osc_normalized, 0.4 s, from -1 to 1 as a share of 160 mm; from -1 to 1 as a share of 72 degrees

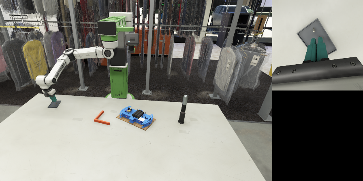R 551 -466 47, -28 7 -96, 28 96 -1, 6. Base. Camera 1755 318 810, -88 -5 -46, -7 100 2

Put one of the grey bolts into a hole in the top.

[0.304, 0.371, 0.063, -0.017, -0.028, -0.045, 1.00, 0.000, 0.000, 0.000]
